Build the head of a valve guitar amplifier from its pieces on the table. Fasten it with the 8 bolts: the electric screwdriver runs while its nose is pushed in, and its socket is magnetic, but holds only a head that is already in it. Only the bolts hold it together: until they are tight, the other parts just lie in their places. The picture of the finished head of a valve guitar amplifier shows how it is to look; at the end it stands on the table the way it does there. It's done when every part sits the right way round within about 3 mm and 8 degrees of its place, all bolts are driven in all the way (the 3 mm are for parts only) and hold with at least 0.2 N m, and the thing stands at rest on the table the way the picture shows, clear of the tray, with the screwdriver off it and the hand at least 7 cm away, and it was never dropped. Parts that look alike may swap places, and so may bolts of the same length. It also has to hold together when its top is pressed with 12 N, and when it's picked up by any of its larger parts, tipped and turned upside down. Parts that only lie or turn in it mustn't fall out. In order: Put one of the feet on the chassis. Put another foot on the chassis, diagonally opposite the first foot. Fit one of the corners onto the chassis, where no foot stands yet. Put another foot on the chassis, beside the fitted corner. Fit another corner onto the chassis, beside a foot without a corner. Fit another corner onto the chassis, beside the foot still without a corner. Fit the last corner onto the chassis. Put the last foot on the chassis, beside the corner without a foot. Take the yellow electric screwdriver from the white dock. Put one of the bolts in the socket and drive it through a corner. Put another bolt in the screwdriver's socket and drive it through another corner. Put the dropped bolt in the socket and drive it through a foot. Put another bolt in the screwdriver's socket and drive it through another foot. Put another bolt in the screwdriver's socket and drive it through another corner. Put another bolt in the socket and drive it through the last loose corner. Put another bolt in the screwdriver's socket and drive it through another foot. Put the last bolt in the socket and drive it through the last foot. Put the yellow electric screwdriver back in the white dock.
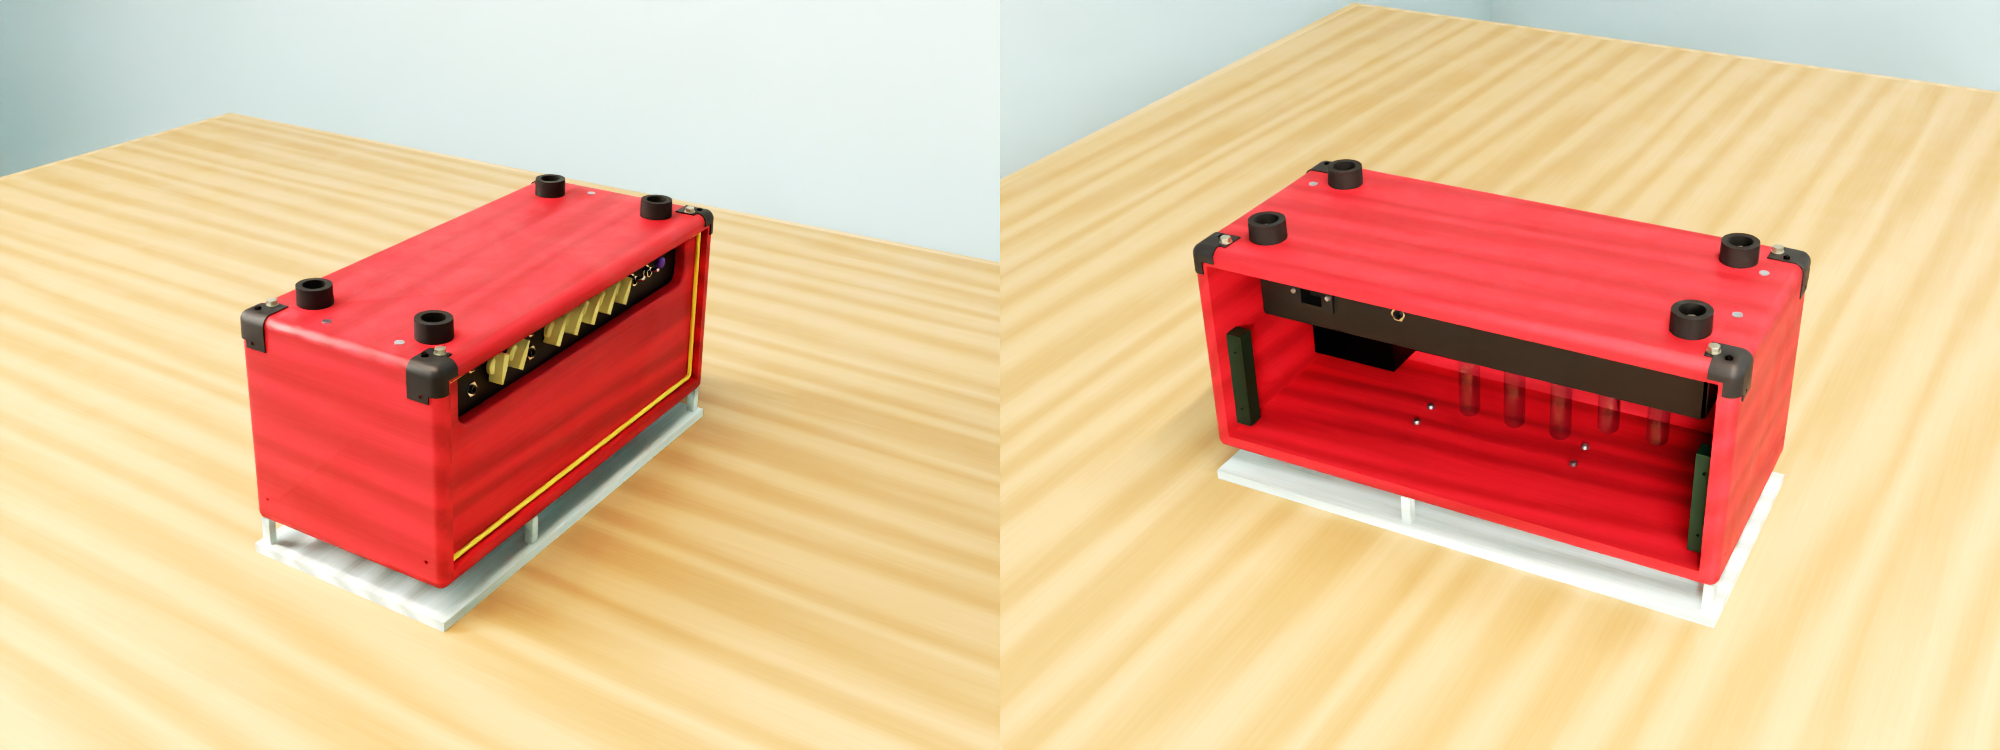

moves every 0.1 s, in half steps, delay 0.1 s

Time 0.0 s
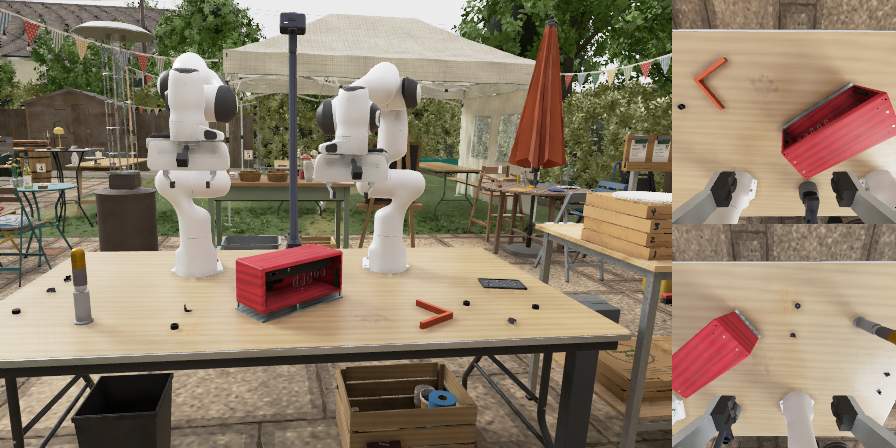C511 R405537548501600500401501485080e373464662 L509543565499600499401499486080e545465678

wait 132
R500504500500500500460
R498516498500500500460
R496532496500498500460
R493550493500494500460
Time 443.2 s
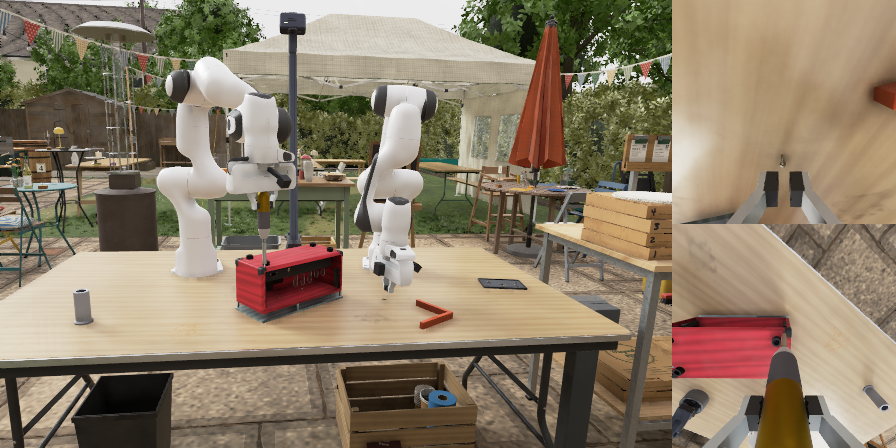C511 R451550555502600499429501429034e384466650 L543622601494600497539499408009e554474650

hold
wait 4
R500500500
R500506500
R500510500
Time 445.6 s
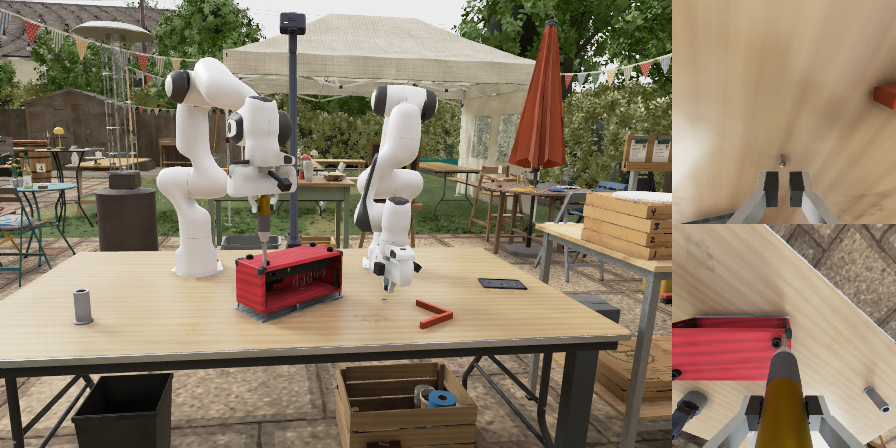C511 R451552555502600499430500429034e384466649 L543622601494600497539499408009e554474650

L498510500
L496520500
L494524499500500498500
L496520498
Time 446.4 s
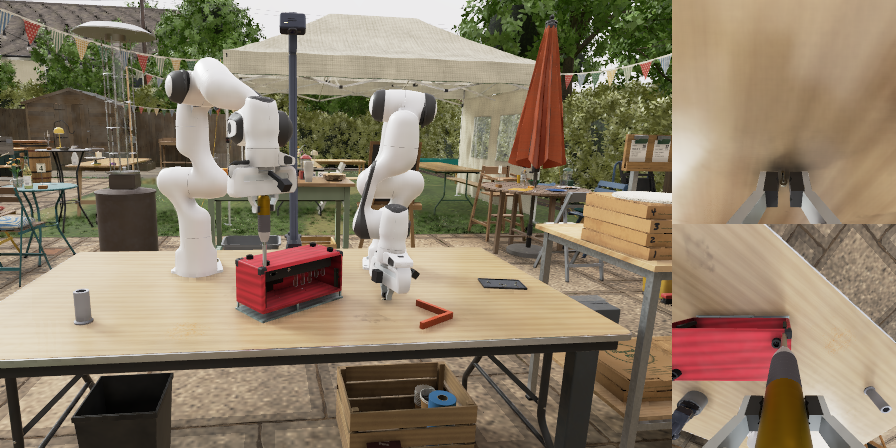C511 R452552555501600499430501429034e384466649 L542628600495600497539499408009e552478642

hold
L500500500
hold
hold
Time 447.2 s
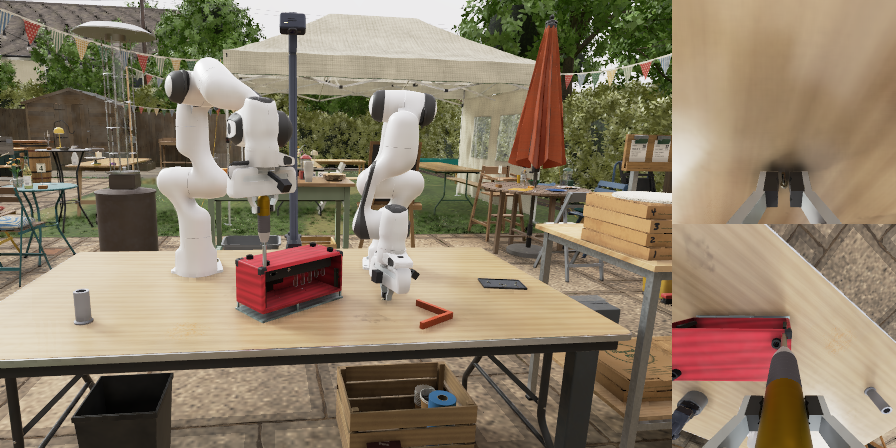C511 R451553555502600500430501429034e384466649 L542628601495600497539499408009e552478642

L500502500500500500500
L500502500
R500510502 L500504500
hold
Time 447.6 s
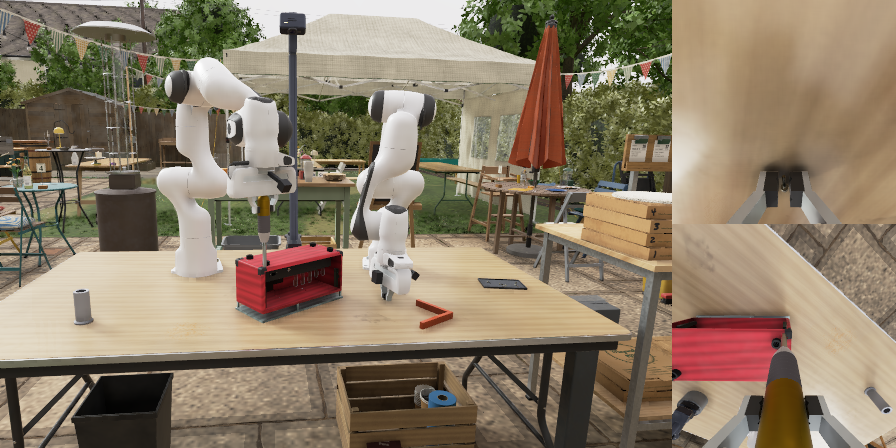C511 R451553555502600499430501429034e384466649 L542629601495600496539498408009e552479641

L502502500e492502497
R500510500 L502504500
L500500500
hold
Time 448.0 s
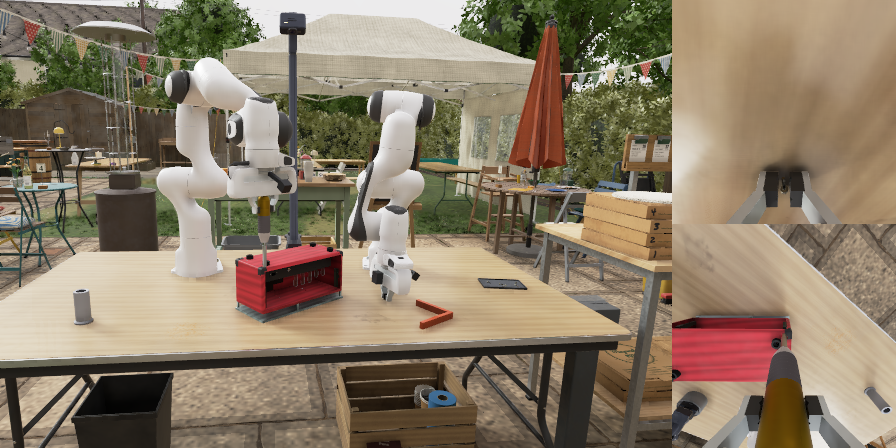C511 R452553555502600499430501429034e384466649 L542629601495600496539499408009e551479641

hold
hold
hold
hold
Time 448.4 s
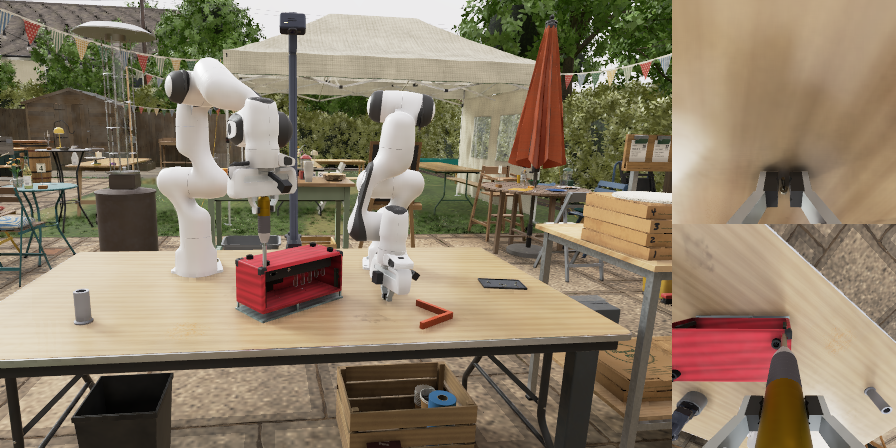C511 R452553555502600499430501429034e384466649 L542629601495600496539498408009e551479641

hold
hold
R498510500
L500502502500500500497
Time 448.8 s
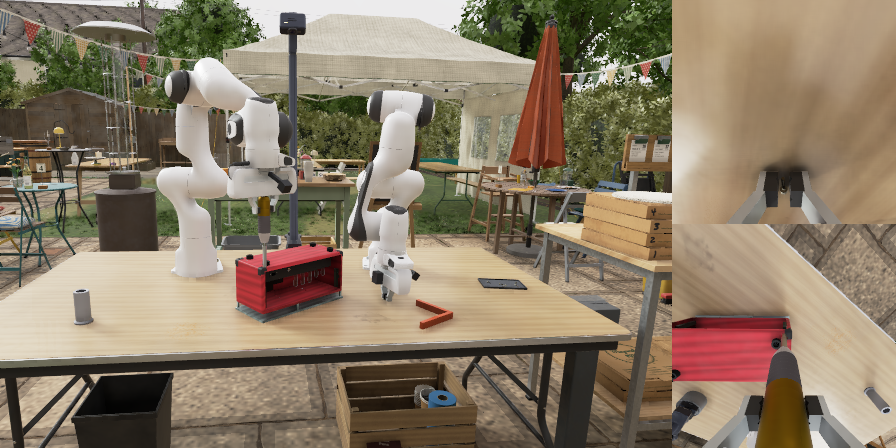C511 R452553555501600499430501429034e384466649 L542629601495600496539498408009e551479641

hold
hold
R500512500
L500504500500500500497
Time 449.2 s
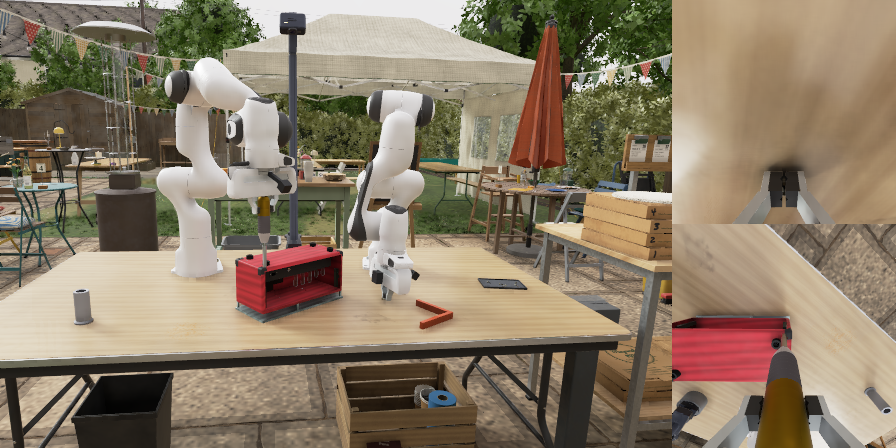C511 R451553555502600499430501429034e384466649 L542629601495600496539498408003e550479641

R500510502
L500502498
hold
hold
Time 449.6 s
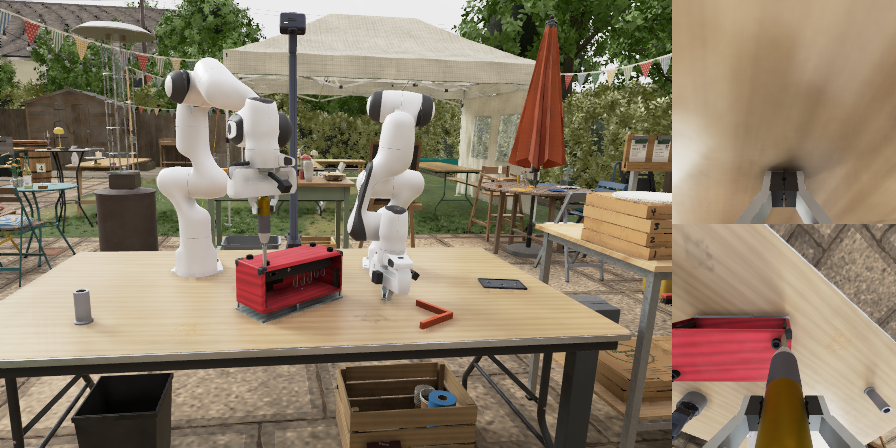C511 R452553555502600499430500429034e384466649 L542629601495600496539499408001e550479641

hold
L500502498500500500508
hold
hold
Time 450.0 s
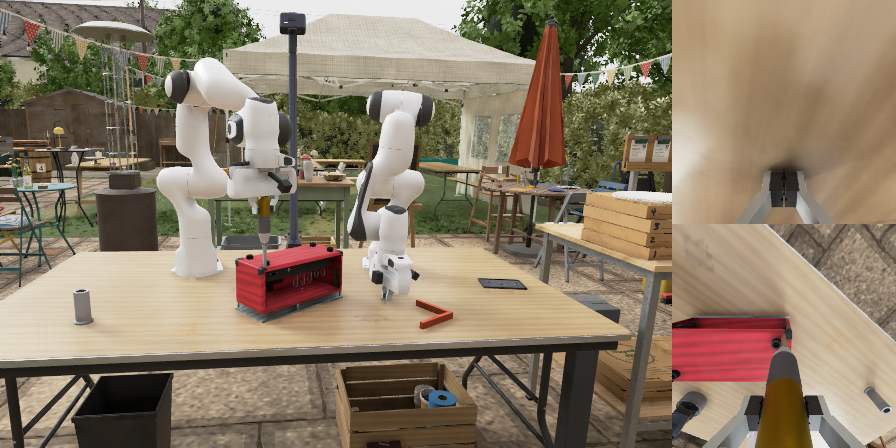C511 R452553555502600499430500429034e384466649 L542629601495600497539499408002e550479641

L500502498500500500508
hold
hold
hold
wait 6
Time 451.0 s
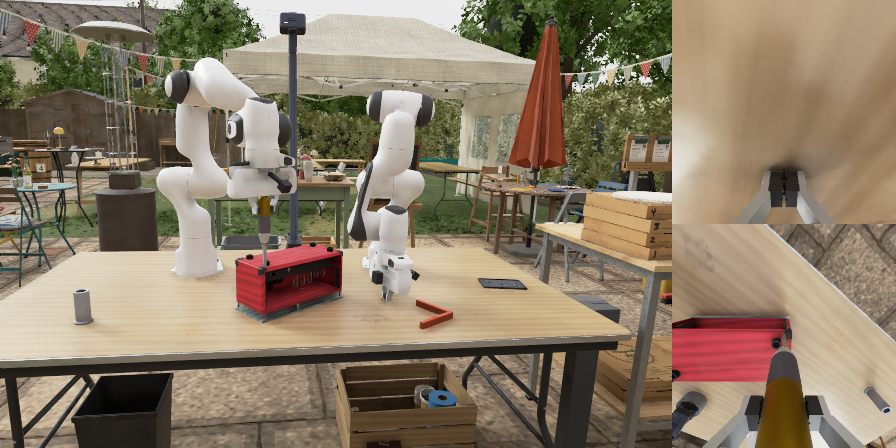C511 R452553555502600499430500429034e384466649 L542629601495600497539499408003e550479641

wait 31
R498506500 L500498498
R500496500 L502488498
R504482502 L502470498
R515468507500500500500 L502450500
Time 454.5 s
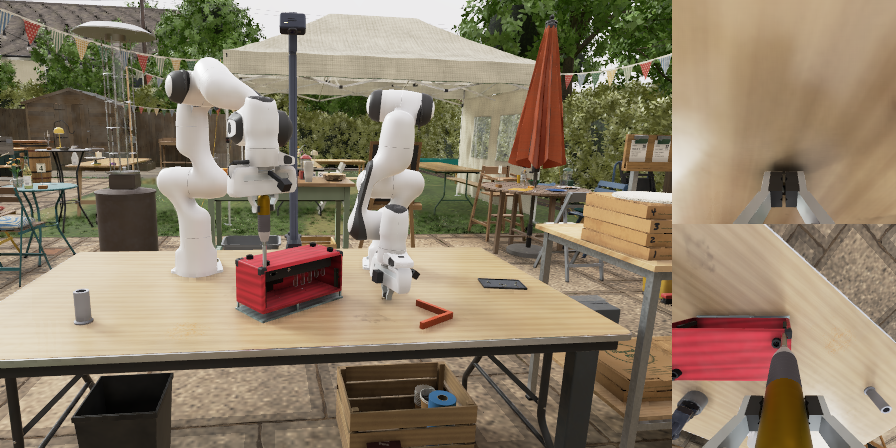C511 R452552555502600499429501429034e384466649 L542628601495600497539499408002e550478642

R536452518500498498500 L502432502e484456587
R559450532500494500500 L500416500
R572456541500490502500 L498412498499500506500
R576466541500486500500 L502422498500504516500
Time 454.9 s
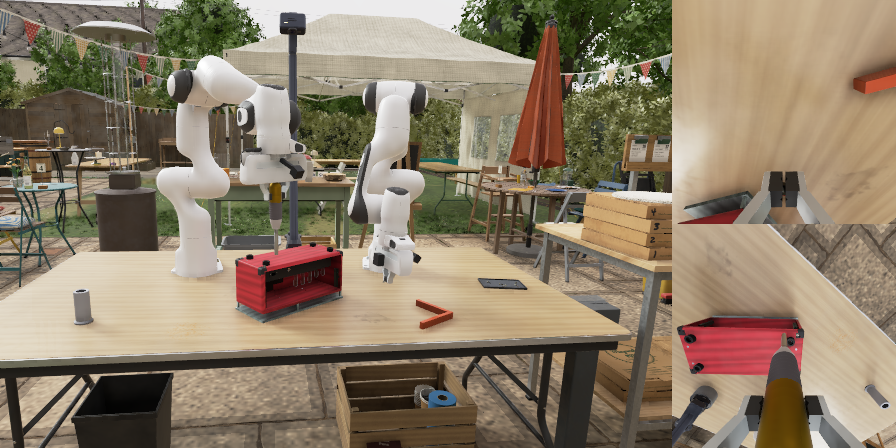C511 R461543560502600499432501427034e385466651 L542612601495600496539498408002e548469660

R575474539500486498500 L500438498499508528500
R579480540502484500500 L498454498498510542500
R585482540500482500500 L496466500495512552500
R585484540500482500500 L494472497492512558500
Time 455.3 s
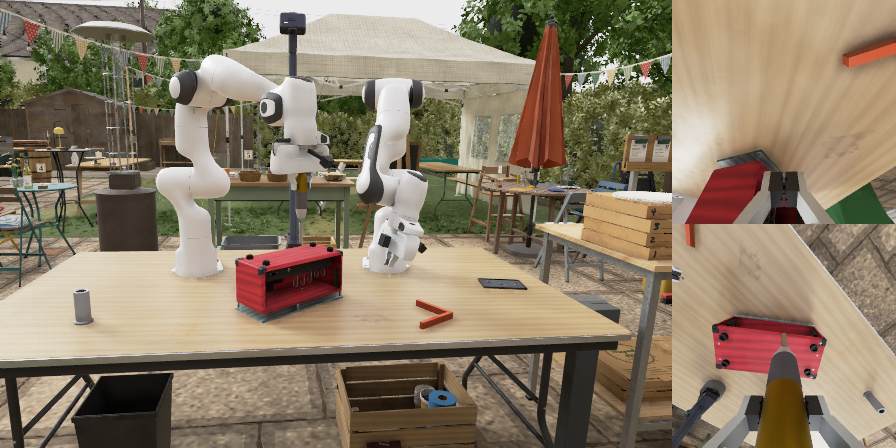C511 R478538569501600500440501420034e387467648 L542600600471595495532505406002e548465677

R586482542500482498500 L494472497492512560500
R584480542502484498500 L496470498490512561500
R582478544502484500500 L500470498488510561500
R582476542500482500500 L502470498488508561500
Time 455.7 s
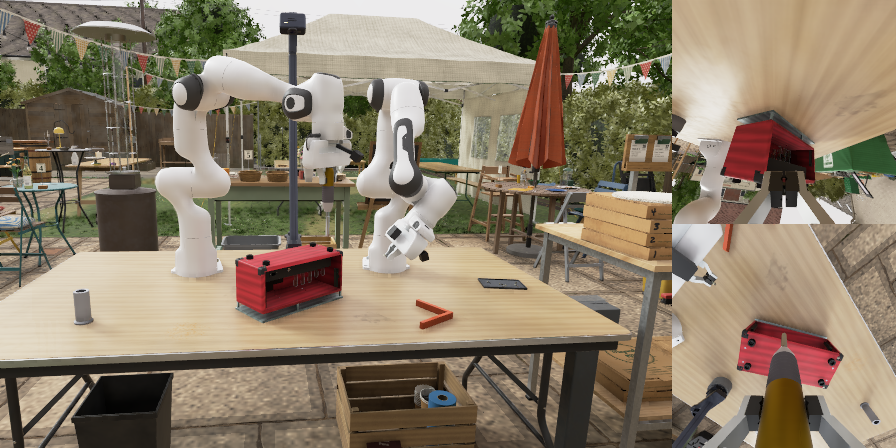C511 R496534578502600500451501413034e391470640 L541594600434574493520509402002e552465676

R584476544500480498500 L502472498488508561500
R587478540500482498500 L500470496486508563500
R589482541500484500500 L500470496486506561500
R586486544500484500500 L502472496487504557500
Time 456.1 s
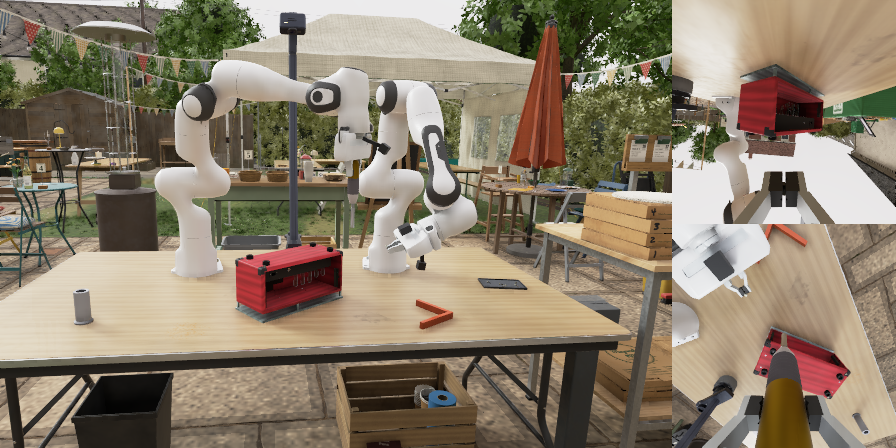C511 R514529587502600500463501407034e399476631 L541588599408539493510505401002e558468665

R584488546500484500500 L502474496487504551500
R578494544500488498500 L496476498490502537500
R571502539500492498500 L488480497496500522500
R550512527 L484486496499500510500
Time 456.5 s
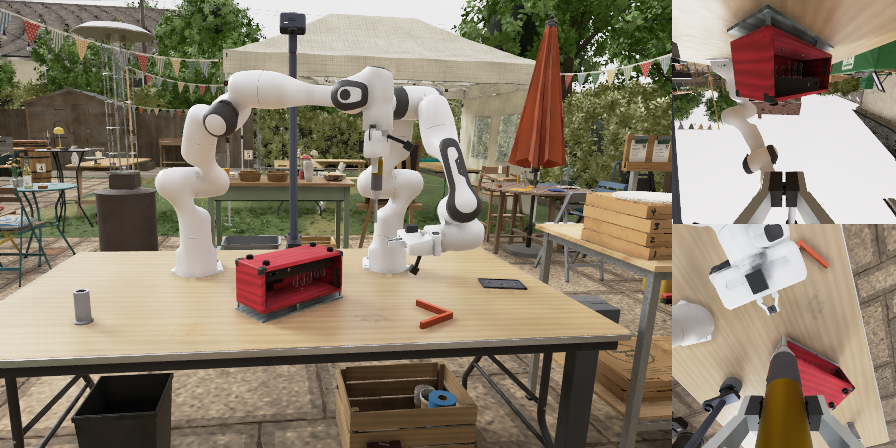C511 R531528596502600501473501404034e414486626 L540583599401509493507500400002e564473653

R529524515500498500500 L488496499
R512522503 L492500501
R504514500 L496500502
R500506498
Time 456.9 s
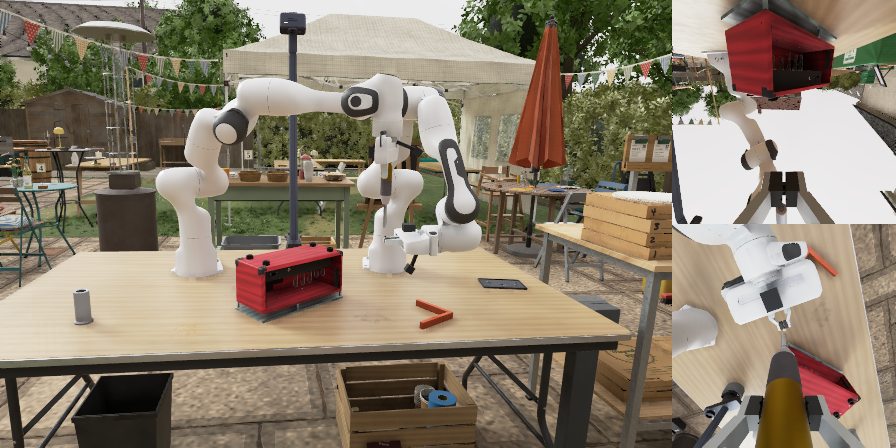C511 R537532599502600501474501403034e420491626 L538582598400506493507500400002e564474652

R500506498 L498500500
hold
hold
hold
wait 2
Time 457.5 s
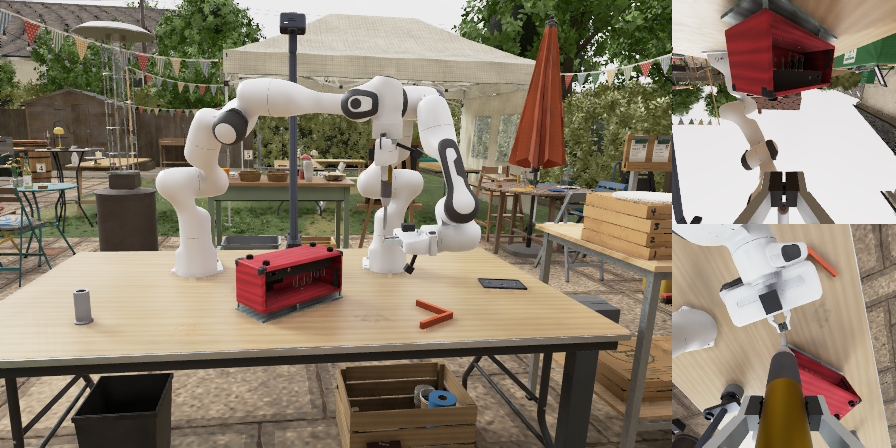C511 R537533599502600501474501403034e420491626 L537582598400506493507500400002e564473652

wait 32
R500504498
R500512498
R500516498
R500514500
R500512500
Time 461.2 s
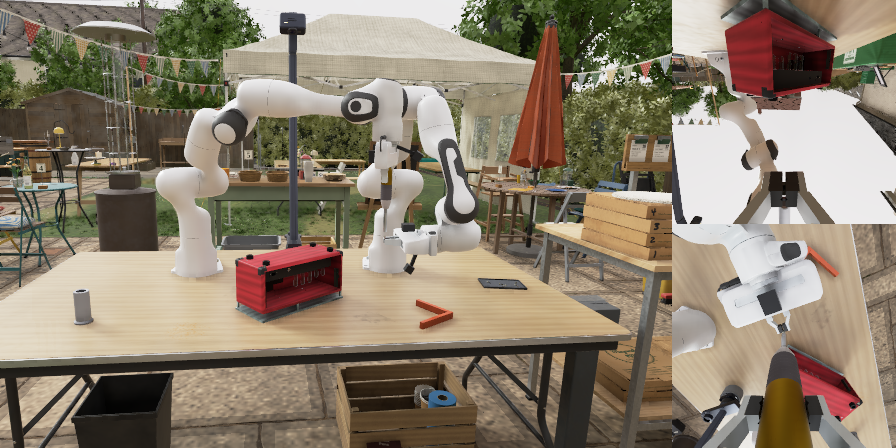C511 R537536598502600501474501403034e420491625 L537582598400506493507500400002e564473652

R500510500e497504492
R500508500
R500508500
R500506500 L500498500
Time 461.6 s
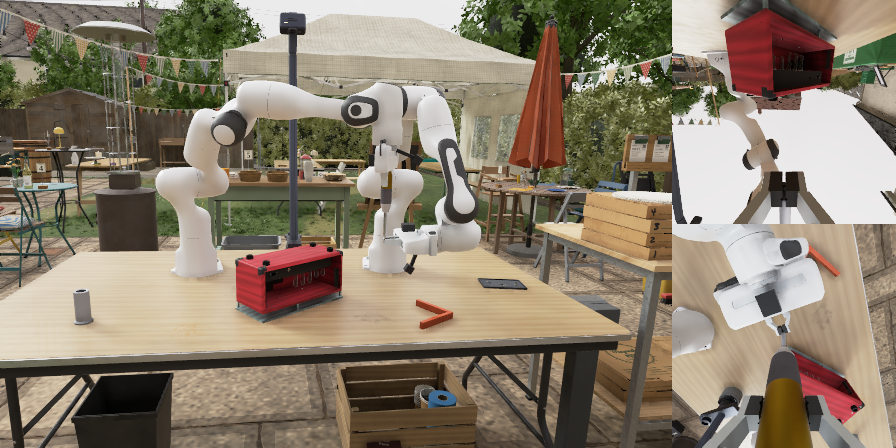C511 R537538598502600501474501403034e419491624 L537582598400506493507500400003e564473652

R500508500
R500510500
R500510502
R498510500
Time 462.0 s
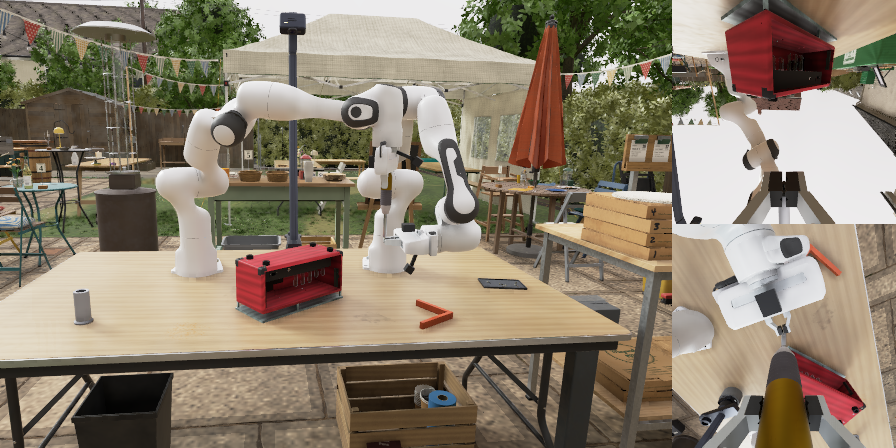C511 R537539599502600501474501403034e419492624 L537582598400506493507500400003e564473652

hold
R500508500
hold
hold
R500508500
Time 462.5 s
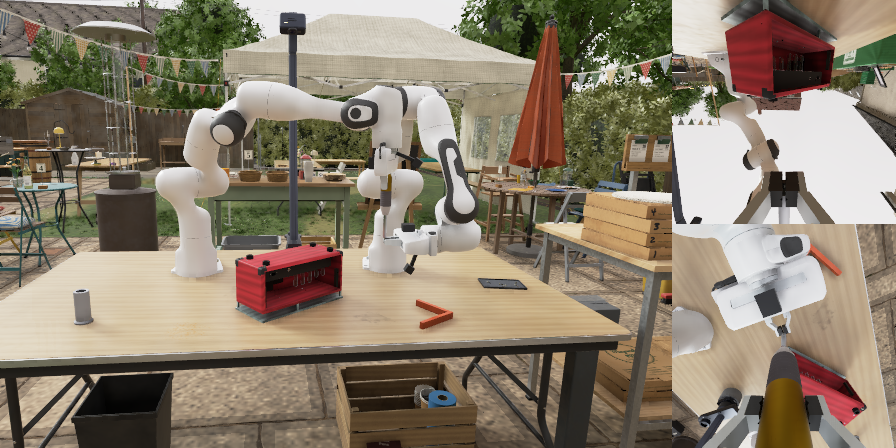C511 R537540599502600501474501403034e419491624 L537582598400506493507500400003e564473652

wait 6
R500504498
R498500500
R500500500
L500498500
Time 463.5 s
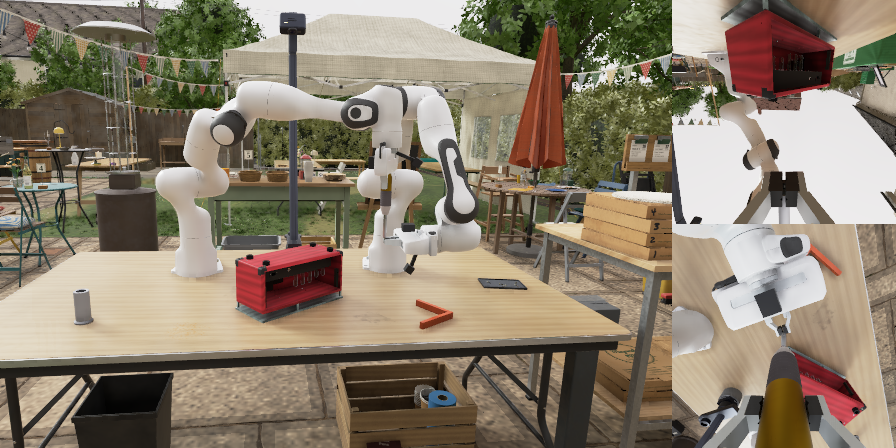C511 R537540598502600501474502403034e419491624 L537582598400506493507500400002e564473652

hold
hold
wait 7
R500506500
R500510500
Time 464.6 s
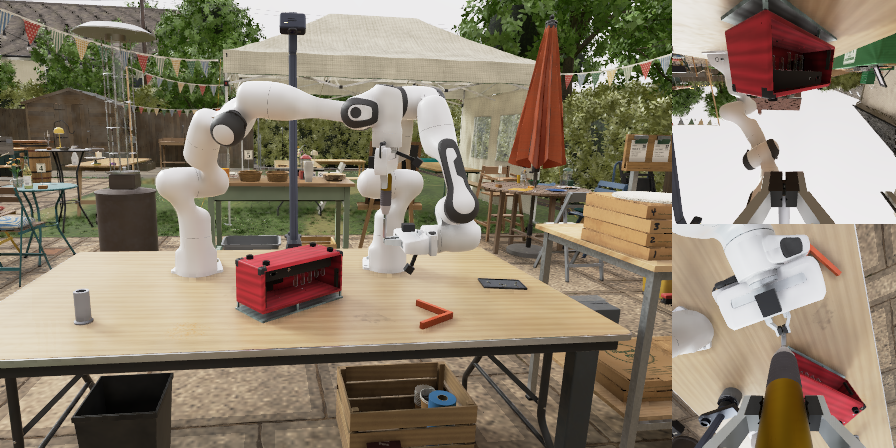C511 R537540599502600501474501403034e419491624 L537582598400506493507500400002e564473652

R500510500
R500510500
hold
hold
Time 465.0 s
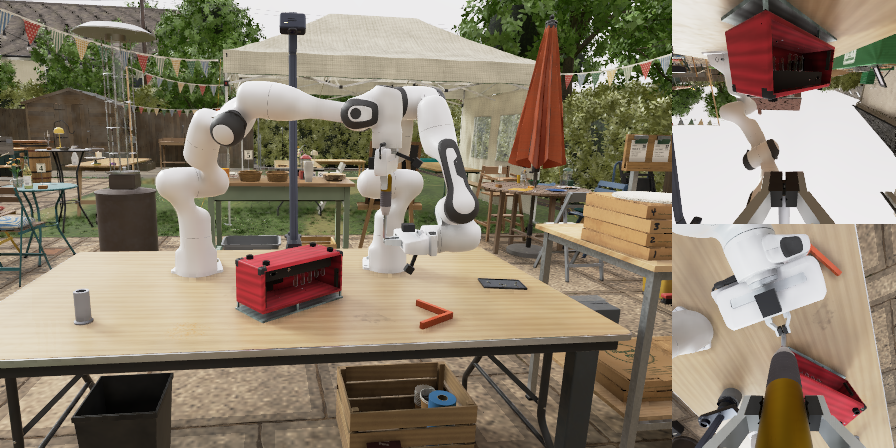C511 R537540599502600501474501403034e419491624 L537582598400507493507500400002e564473652

R500508498
hold
hold
R502508500
R500508500
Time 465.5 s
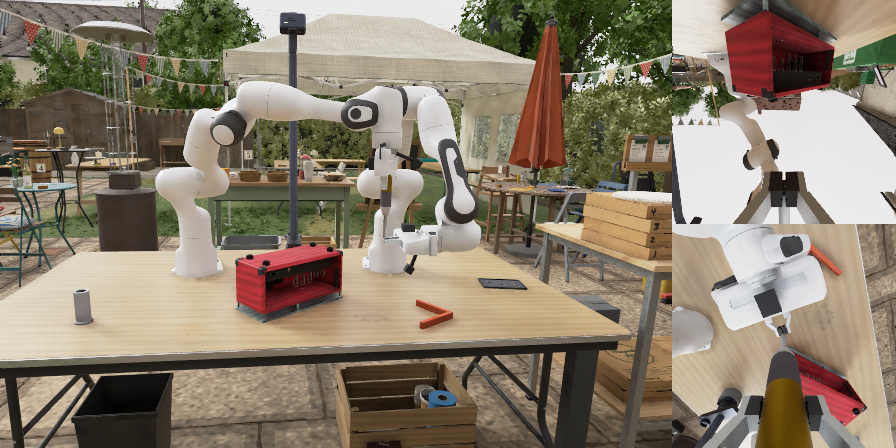C511 R537540598502600501474502403034e419491624 L537582598400507493507500400002e564474652

hold
hold
R500506500
R498500500
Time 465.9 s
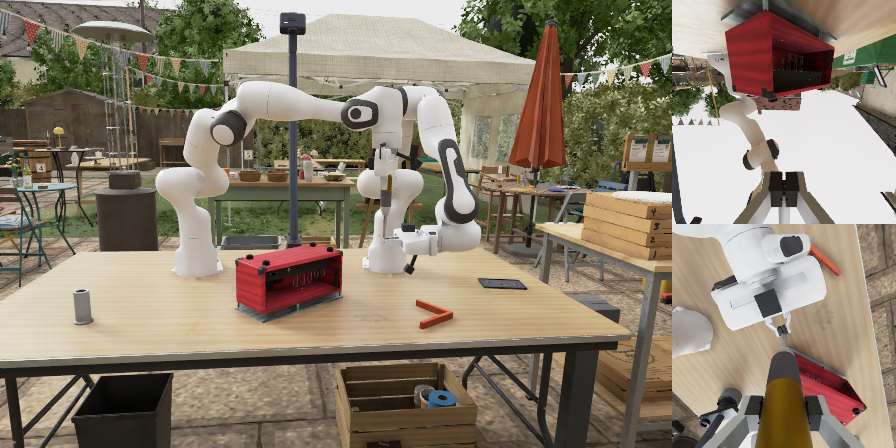C511 R537540598502600501474501403034e419491624 L537582598400507493507500400002e564473652

R498496500
R500498500
hold
hold
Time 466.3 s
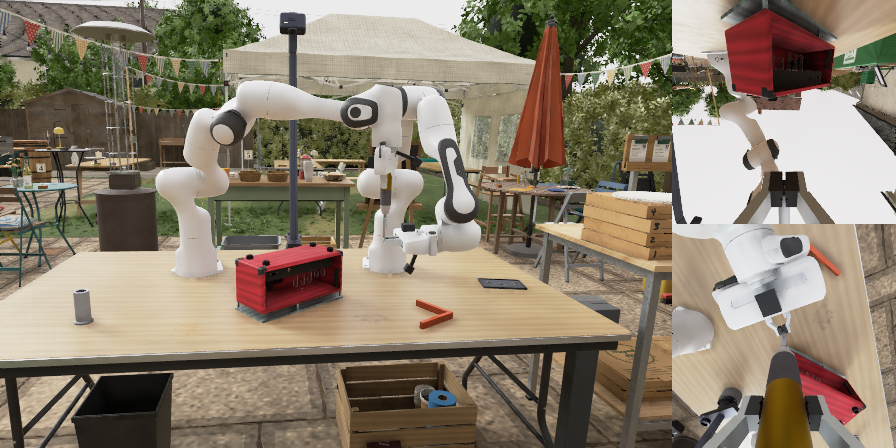C511 R537539598502600501474501403034e419491624 L537582598400506493507500400002e564473653

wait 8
R500494500
R500484500
R500474500
R500468500
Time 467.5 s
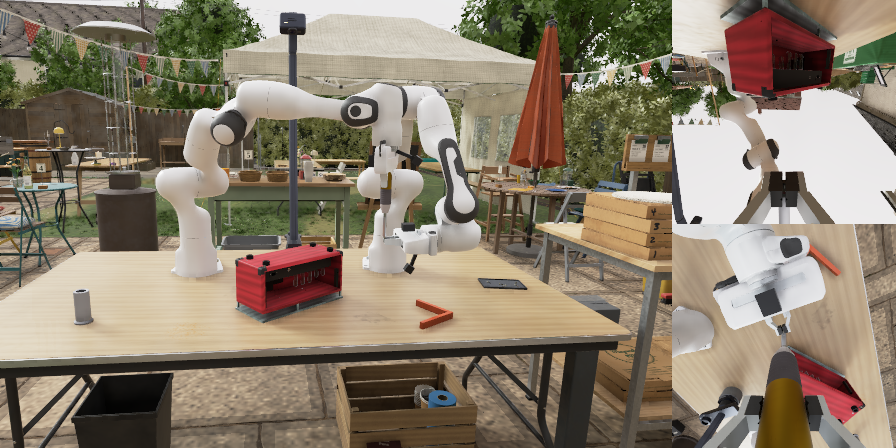C511 R537538598502600501474501403034e419491624 L537581598400506493507500400002e564473653

R500474500
R500482500
R500492500
hold
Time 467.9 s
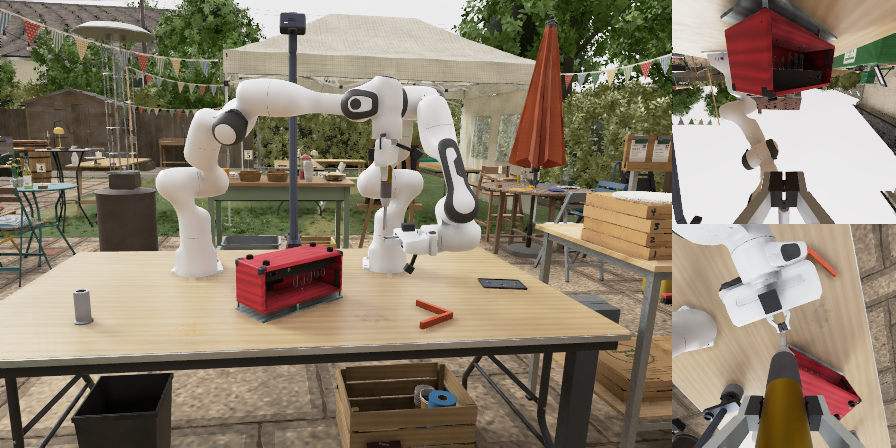C511 R537533599502600501474501403034e420491625 L537581598400506493507500400002e564473653

hold
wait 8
R500506500
R500514498
R500518498
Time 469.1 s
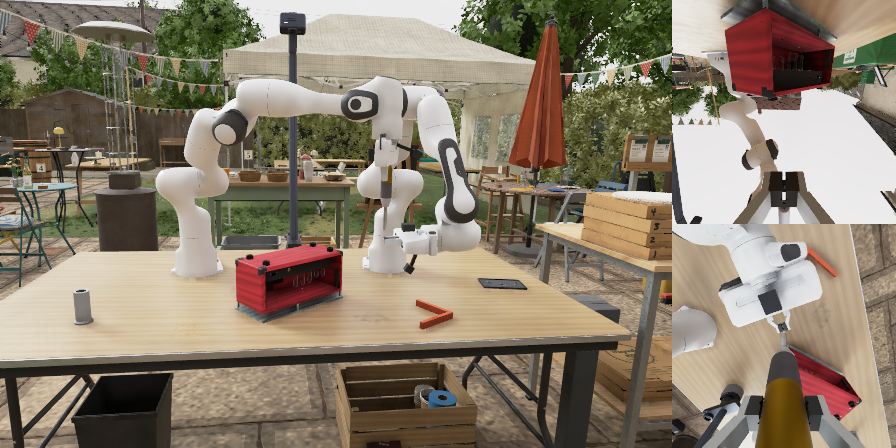C511 R537534599502600501474501403034e420491625 L537581598400506493507500400002e564473653

R500514498
R502512500
R502510500
R502510502
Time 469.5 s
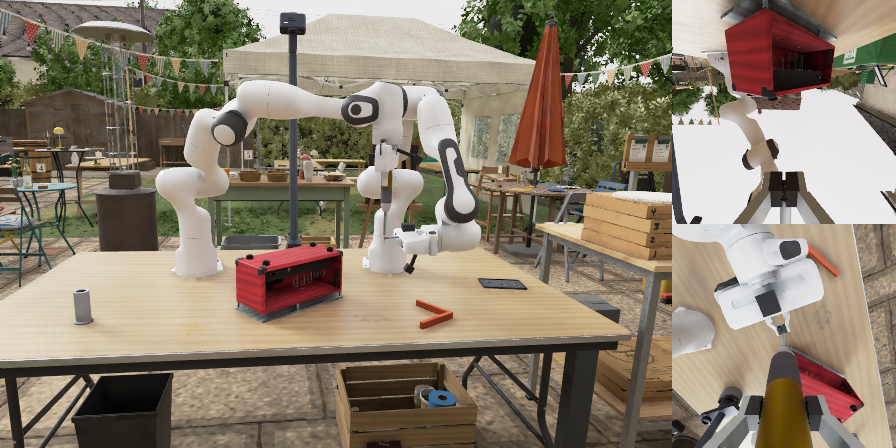C511 R537538598502600501474501403034e419491625 L537582598400506493507500400002e564473653

R502508500
R500508500
R500510502
R500510502
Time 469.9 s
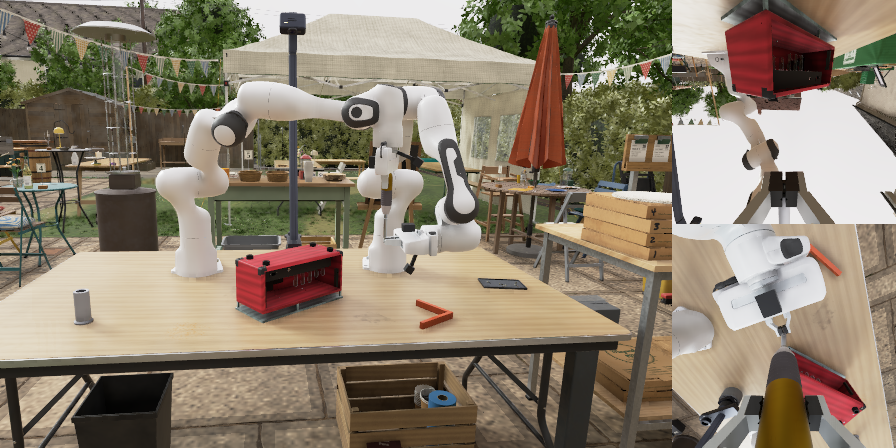C511 R537540598502600501474502403034e420492624 L537582598400506493507500400002e564473652

R500508500
hold
hold
R500508500
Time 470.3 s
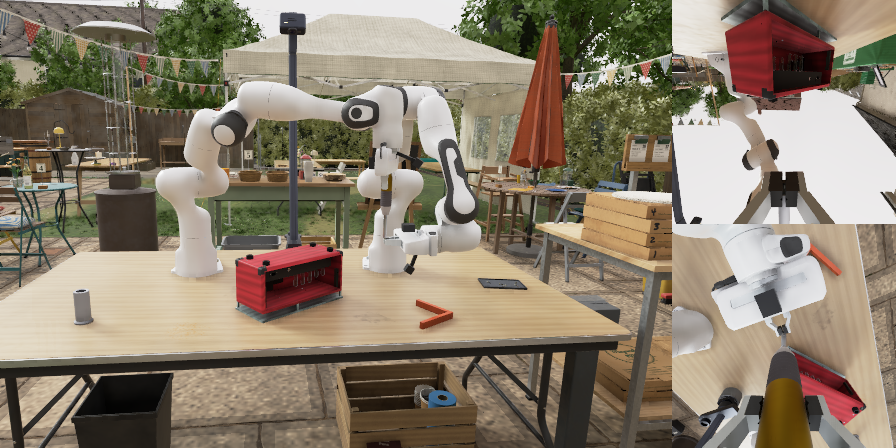C511 R537540599501600501474501403034e420492624 L537582598400507493507500400002e564474652

hold
hold
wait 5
R500504500
R502500500
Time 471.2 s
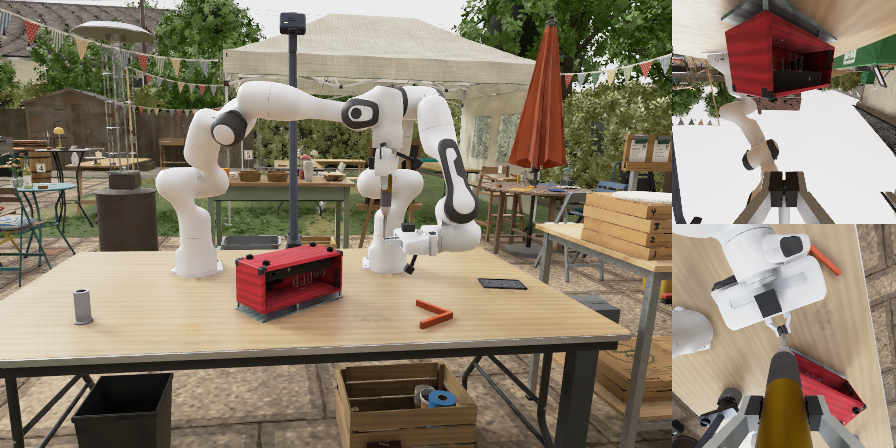C511 R537540599502600501474501403034e419491624 L537582598400507493507500400002e564473652

R502498500
hold
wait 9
R500506500
R500510500
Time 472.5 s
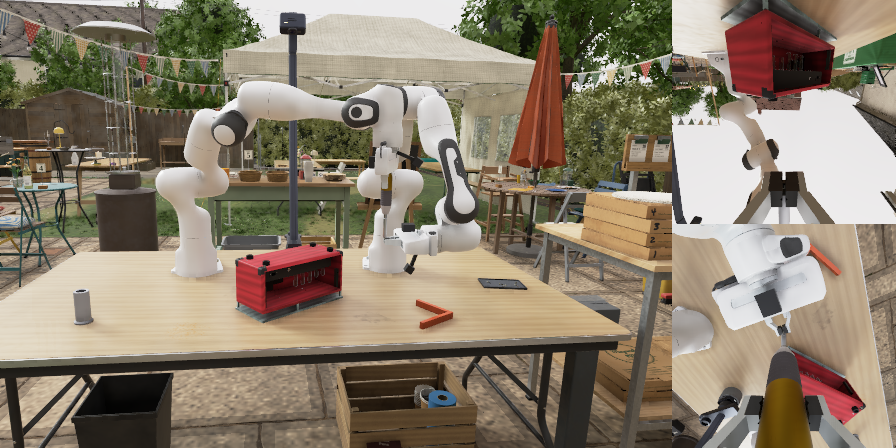C511 R537539599501600501474501403034e420492624 L537582598400506493507500400002e564473652

R500510500 L500498500500500496500
R502508500 L502496500501500490500
L502496500500500484500
L502496500500500480500
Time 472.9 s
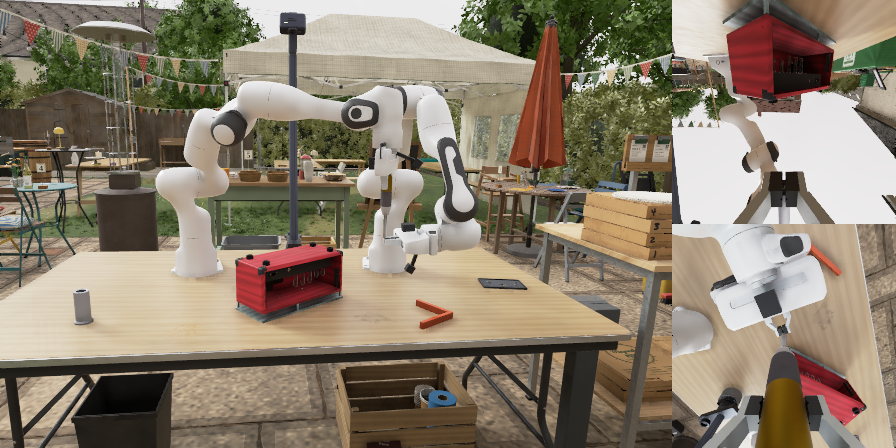C511 R537540599502600501474501403034e419492624 L538582599401510493507500400002e563473654

L502496498502500480500
L502496498502500484500
R500508500 L500496500499500490500
hold
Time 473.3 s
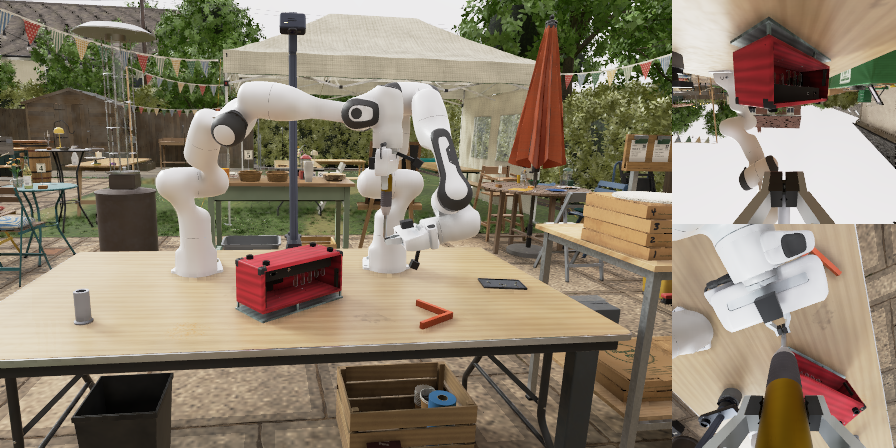C511 R537540598502600501474501403034e419492624 L538582598403523493507500400002e560469661

L498498500500500504500
L498498502501500514500
L498498500500500520500
L498498500498500524500
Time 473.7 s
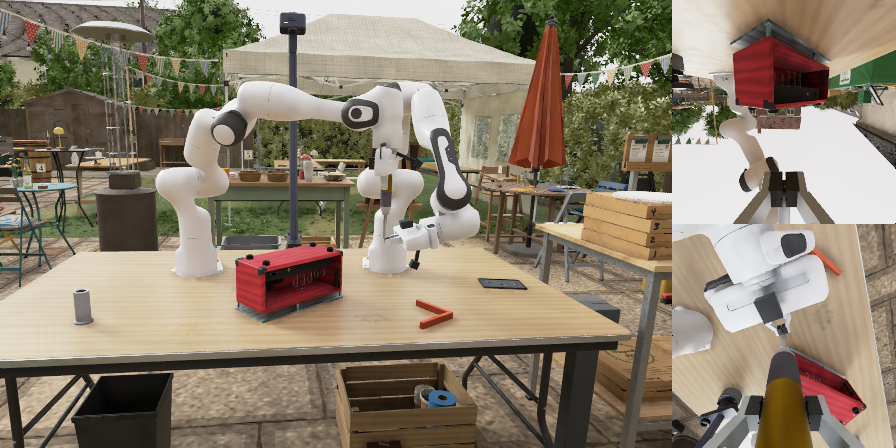C511 R537540599502600501474501403034e419492624 L538582599403522493507500400002e561470660

L498498500498500522500
L500498500500500516500
L500496500
L500498500500500504500
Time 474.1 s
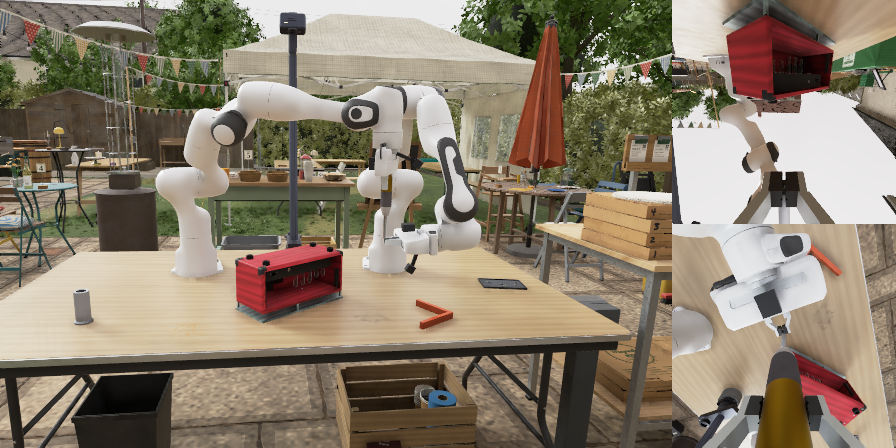C511 R537540599502600501474501403034e419492624 L538582598401508493507500400002e564473653

R500506500
R500506502
R500506502
hold
